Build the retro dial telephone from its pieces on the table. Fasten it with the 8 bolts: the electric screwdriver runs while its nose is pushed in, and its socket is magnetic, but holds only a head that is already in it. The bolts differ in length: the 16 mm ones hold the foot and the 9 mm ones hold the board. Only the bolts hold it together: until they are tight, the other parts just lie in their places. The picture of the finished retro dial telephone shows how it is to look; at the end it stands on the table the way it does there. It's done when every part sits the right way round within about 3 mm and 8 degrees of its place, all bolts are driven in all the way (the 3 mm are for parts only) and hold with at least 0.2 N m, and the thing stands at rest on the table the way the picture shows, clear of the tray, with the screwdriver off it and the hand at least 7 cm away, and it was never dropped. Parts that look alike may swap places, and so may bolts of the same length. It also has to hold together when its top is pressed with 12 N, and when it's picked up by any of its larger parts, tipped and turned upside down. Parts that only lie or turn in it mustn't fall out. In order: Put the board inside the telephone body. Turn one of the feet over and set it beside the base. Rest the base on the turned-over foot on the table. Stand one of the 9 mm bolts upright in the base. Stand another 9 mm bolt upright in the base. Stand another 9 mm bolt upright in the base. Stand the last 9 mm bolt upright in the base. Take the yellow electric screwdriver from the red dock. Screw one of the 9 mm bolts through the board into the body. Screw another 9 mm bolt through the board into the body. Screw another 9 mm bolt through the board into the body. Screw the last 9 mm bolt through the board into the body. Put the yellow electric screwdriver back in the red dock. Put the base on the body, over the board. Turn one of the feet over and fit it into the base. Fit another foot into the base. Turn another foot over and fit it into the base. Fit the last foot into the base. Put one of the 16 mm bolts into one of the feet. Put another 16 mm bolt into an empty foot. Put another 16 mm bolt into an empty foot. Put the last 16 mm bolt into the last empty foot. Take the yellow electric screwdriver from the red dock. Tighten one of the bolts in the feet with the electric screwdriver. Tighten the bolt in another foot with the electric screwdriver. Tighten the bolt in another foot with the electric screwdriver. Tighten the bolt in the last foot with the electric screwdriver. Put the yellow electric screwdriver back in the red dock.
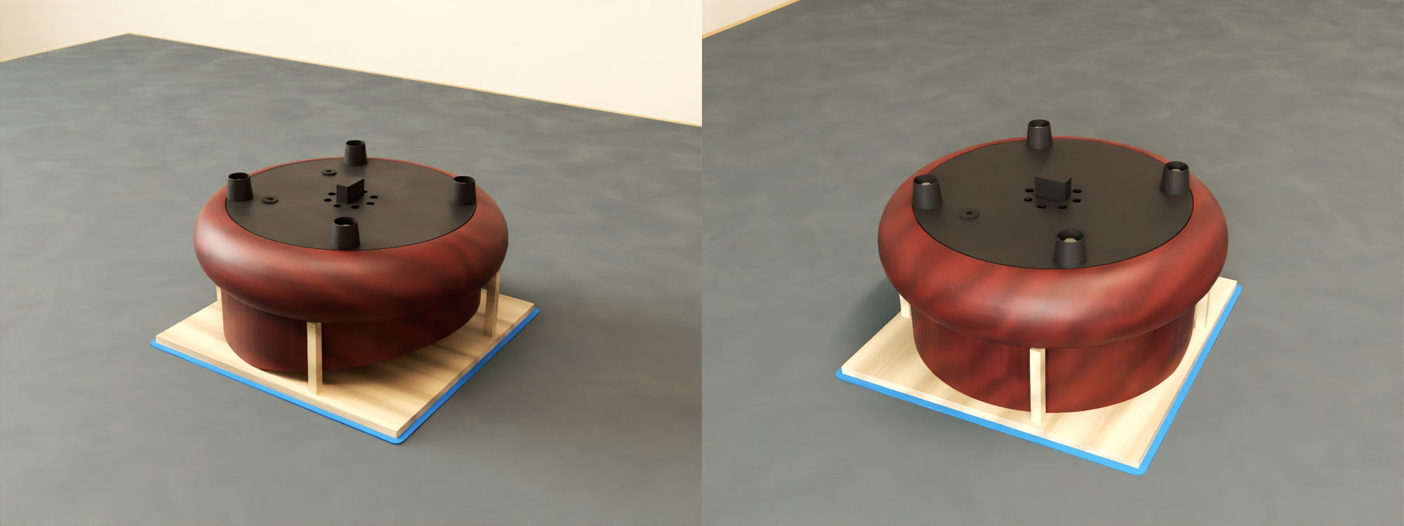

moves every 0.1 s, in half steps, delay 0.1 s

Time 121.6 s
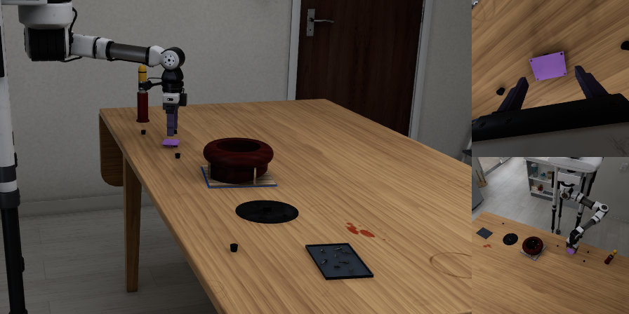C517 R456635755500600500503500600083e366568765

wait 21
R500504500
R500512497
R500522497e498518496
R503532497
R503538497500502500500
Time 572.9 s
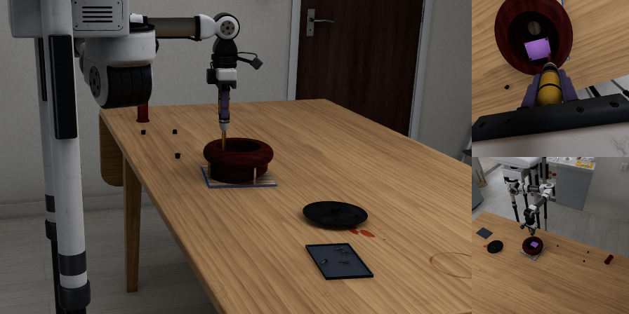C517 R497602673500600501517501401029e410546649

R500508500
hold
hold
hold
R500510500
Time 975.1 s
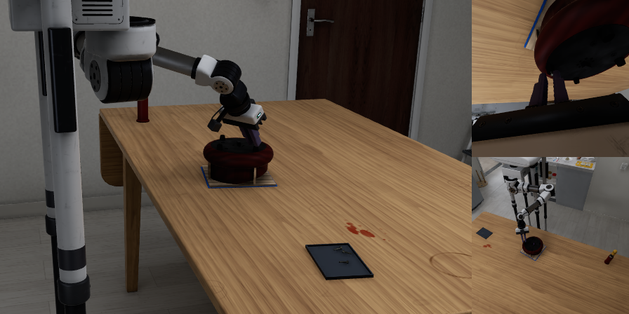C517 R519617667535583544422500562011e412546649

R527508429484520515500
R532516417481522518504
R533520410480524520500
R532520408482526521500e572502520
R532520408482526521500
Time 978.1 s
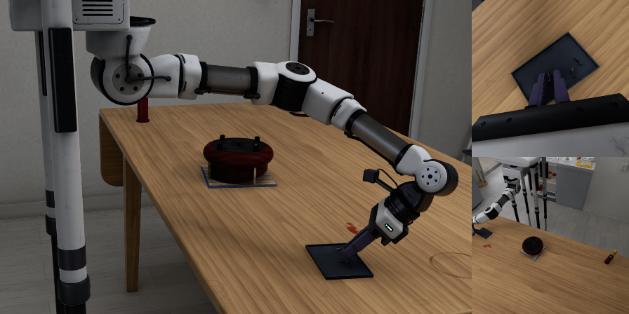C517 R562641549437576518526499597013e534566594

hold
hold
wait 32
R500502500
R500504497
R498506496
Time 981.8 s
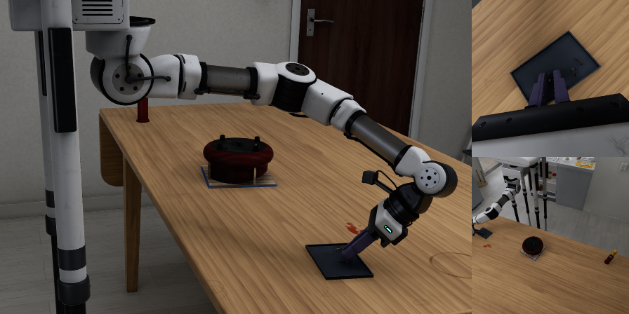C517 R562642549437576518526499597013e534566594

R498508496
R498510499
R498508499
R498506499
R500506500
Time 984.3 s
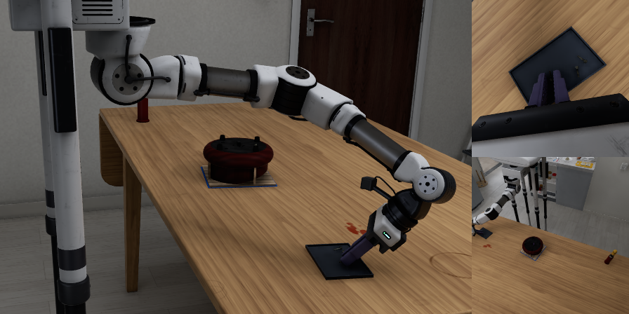C517 R561644549437576518526499597013e534567594

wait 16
R500500500500500500493
hold
hold
hold
hold
hold
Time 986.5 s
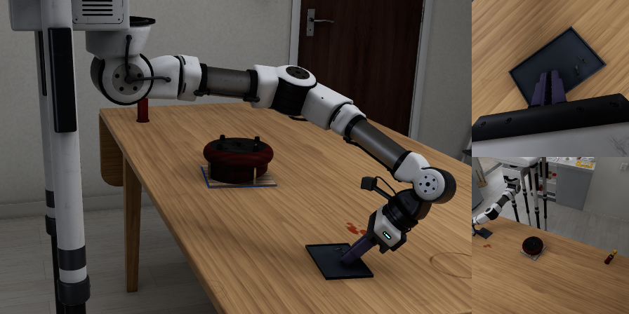C517 R561644549437576518526499597006e534568594

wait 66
R499492502
R499480504
R496468517498498496500
R491460535496494489500
R485454554496488483500
R482452569496484480500
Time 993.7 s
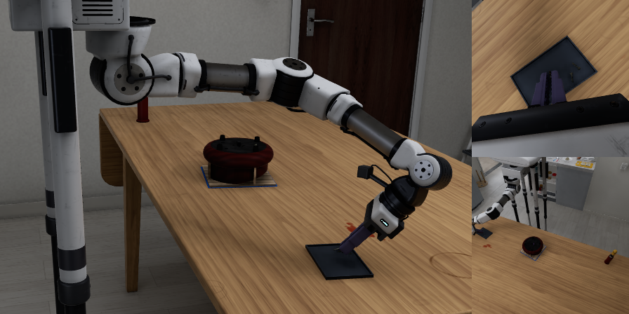C517 R560637554441579515523499597006e530560606

R479452577494484479500
R478452581496484478500
R475454584497482476500
R472460587498482475500
R471464591498482475500
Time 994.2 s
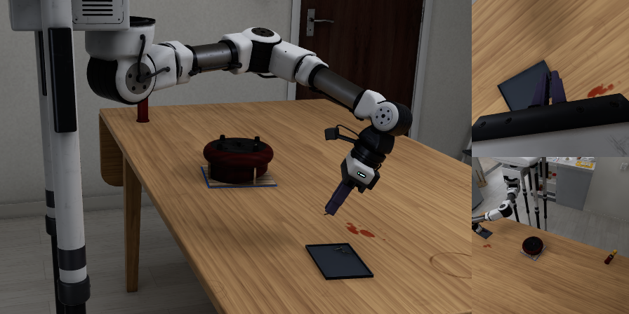C517 R553624575458591504507499600006e510547633

R473466593498482475500e394456577
R474472597499482473500
R474480597502480473500
R474488597502480473500
R475488600502480473500
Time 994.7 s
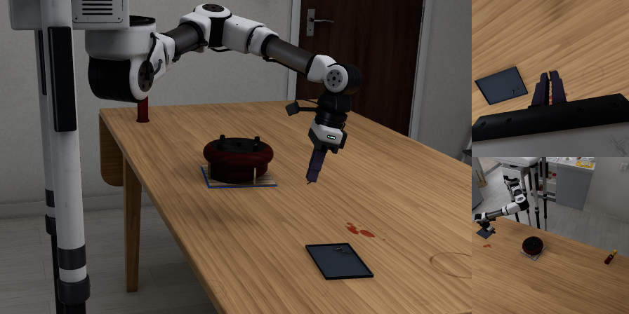C517 R546617600482598499490499599006e479539650

R475492600505482473500
R476494601506482471500
R475498600506480471500
R475498600508480472500
R475500600509480474500
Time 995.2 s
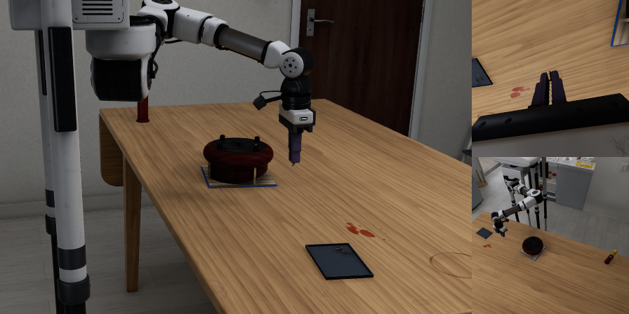C517 R539616627509600503472500596006e448537656

R476498601509480474500
R475498603509480474500
R474498604512480474500
R471498604512480474500
R471498604514480475500
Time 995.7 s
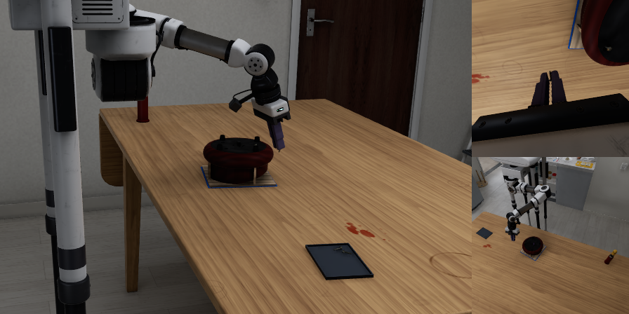C517 R532615654531594516455500589006e424541653

R471498604515480473500
R472498603517480475500
R472496603517482478500
R473496598515482479500e453540484
R476500585514484481500
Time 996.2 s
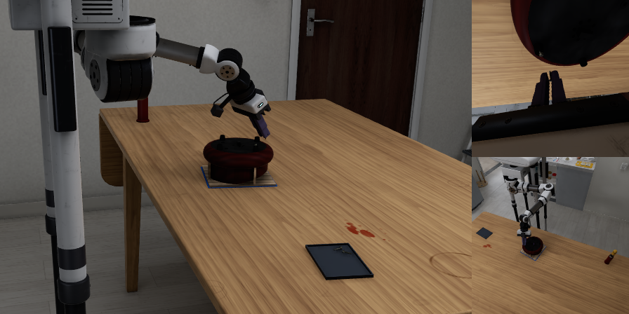C517 R524614681546582535440499580006e408549648

R481504565513488485500
R487512539508492491500
R493518515
R497514503
R500506500
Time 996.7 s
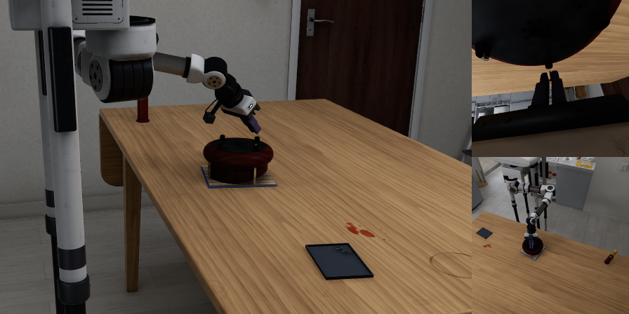C517 R520617693550575544434500575006e404555646

hold
hold
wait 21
R501502498
hold
hold
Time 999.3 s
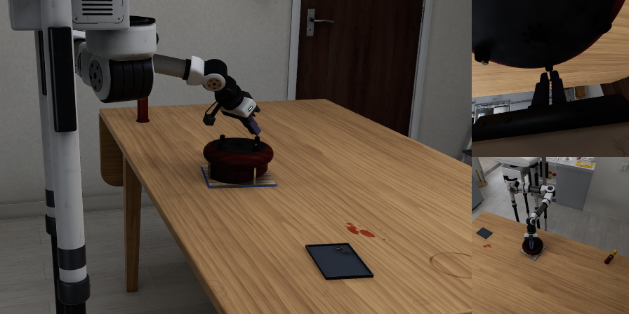C517 R520617693550575544434500575006e405555646

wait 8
R500504500
R500506500
R500508500
R500508500
R500508500
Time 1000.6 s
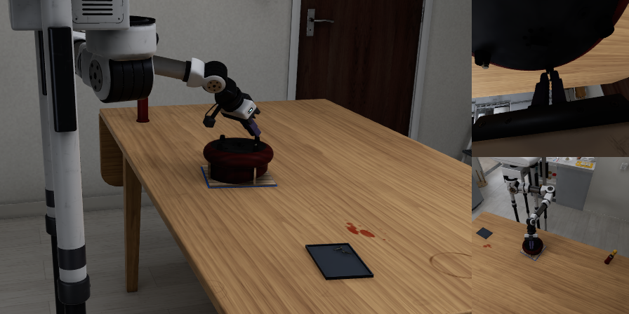C517 R520619693550575544434500575006e405556647

R500506500
R500504500
R500504500
hold
hold
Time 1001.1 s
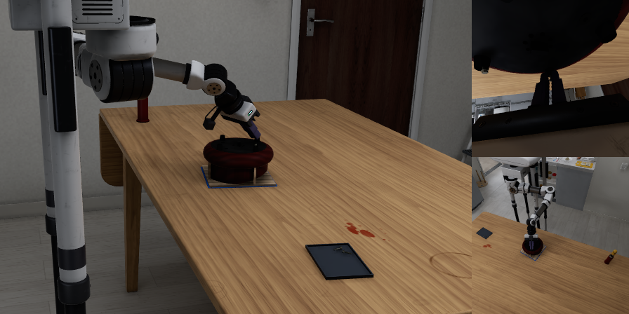C517 R520620693550575544434500575006e405557647

hold
hold
hold
hold
hold
R500500500500500500505
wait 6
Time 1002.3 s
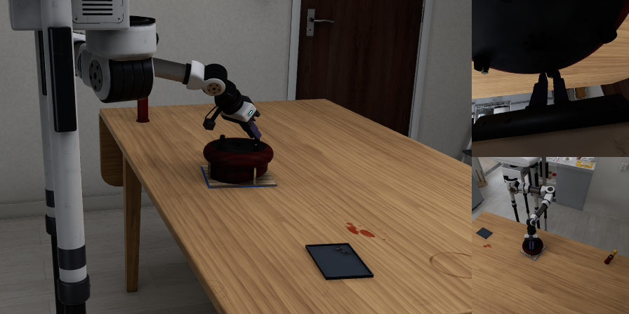C517 R520620693550575544434500575011e405557647

hold
hold
hold
hold
hold
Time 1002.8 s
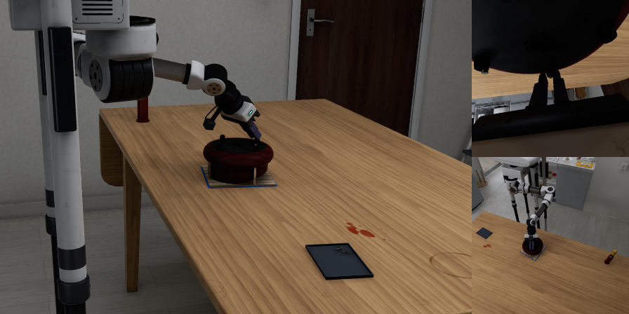C517 R520620693550575544434500575011e405557647

hold
hold
hold
hold
hold
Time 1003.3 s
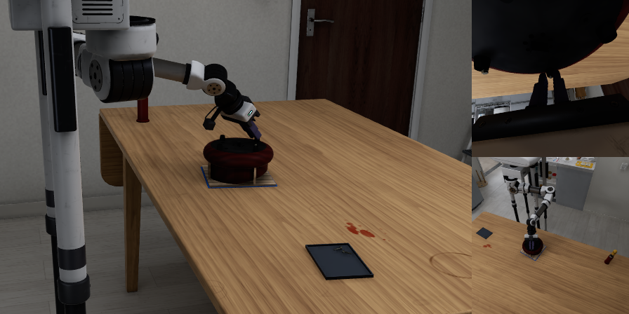C517 R520620693550575544434500575011e405557647

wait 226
R500496500
R500486500
R501476496499498502500
R504472483496490505500
R510476467492482509500
R513484448488476511500
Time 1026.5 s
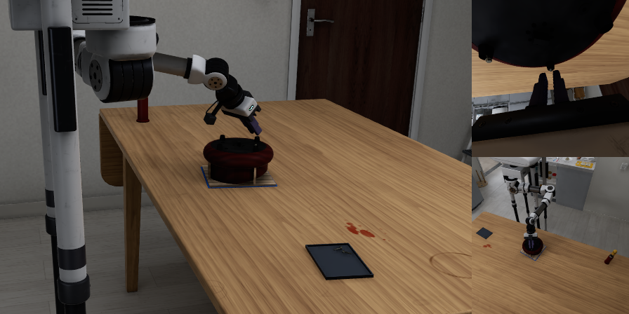C517 R521615691546577545430500572011e407553648

R514490438485470514500
R513494432483468514500
R518494431483468514500
R516496429481468513500e565492519
R515498431481468510500
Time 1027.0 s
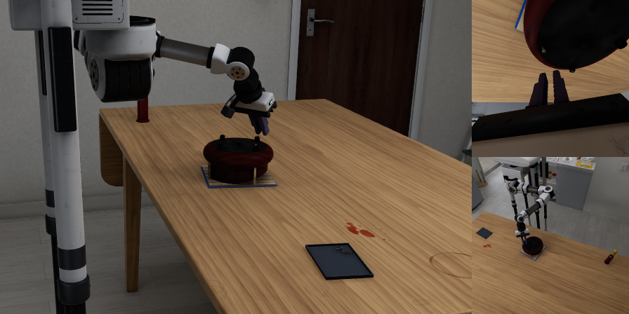C517 R525613673525587543414500550011e423548654

R515498431479468509500
R516494429479468509500
R517496428479470509500
R519496426479470506500
R520496425478468504500
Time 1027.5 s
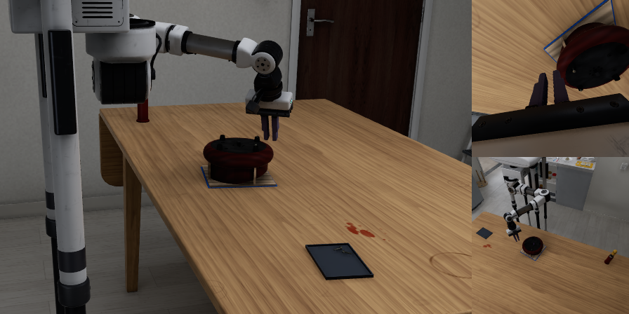C517 R529612655507595530403500523011e438547656

R520498425478468504500e551518505
R522500426477468502500
R522500426479468500500
R522498426477468499500
R522500426477470499500
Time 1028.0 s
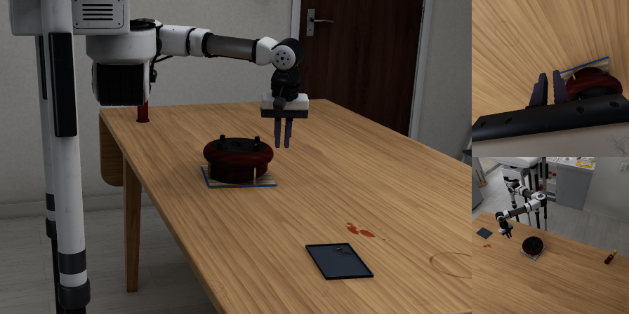C517 R535611635500599511400500493011e451551657

R522502426479470497500
R522502426478468494500
R522502426477468493500e518534500
R523504427480468493500
R526508427481468491500
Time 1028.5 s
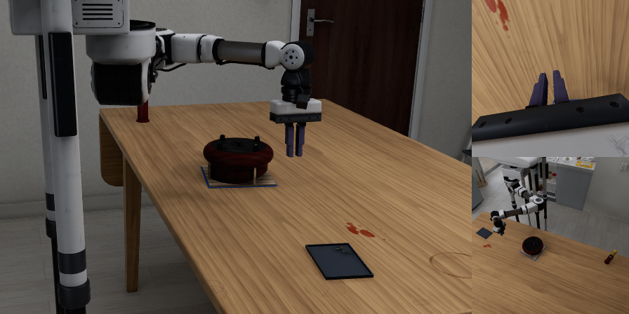C517 R541612615504600491407500464011e457558657

R526510427479470490500
R525512429481470489500
R526516430481468489500
R526518430482468487500e509548492
R526520430483468486500
